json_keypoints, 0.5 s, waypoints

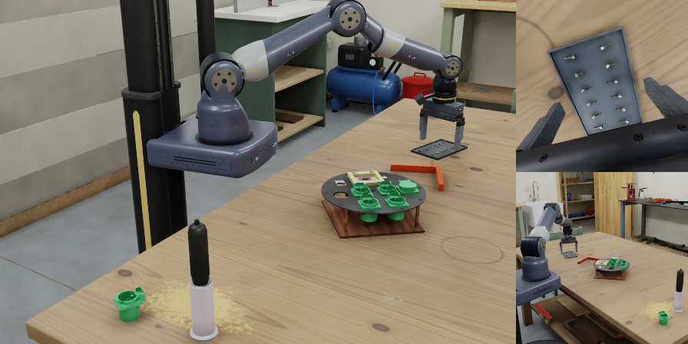R 605 339 31, 0 0 -100, -89 47 0, 109. Base. Camera 808 -1482 652, -37 85 -38, 92 39 -2
{"arm": {"points": [604.6, 339.2, 151.2, 662.0, 308.9, 31.3, 547.5, 369.1, 31.1]}, "base": [0.0, 0.0, 0.000]}

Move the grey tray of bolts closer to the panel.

{"arm": {"points": [605.0, 338.7, 134.1, 662.6, 308.5, 14.3, 548.2, 368.9, 14.0]}, "base": [0.0, 0.1, 0.000]}
